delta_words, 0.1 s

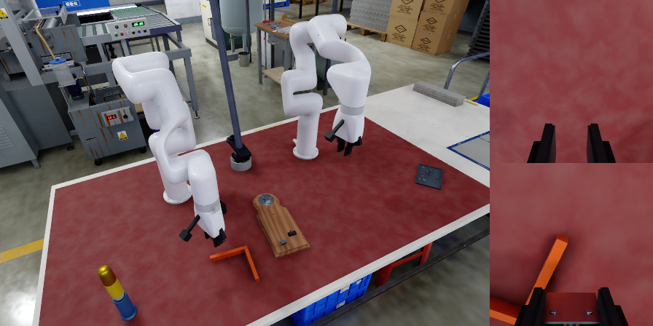R -149 762 623, -1 100 0, -68 0 74, 40. L 333 618 893, 0 100 0, -56 0 83, 25. Camera 858, -3 60 80, 100 6 0

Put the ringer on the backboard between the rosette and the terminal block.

R right 47 up 2 away 18 ccw 13 close 11 L up 1 near 1 tipaway 0
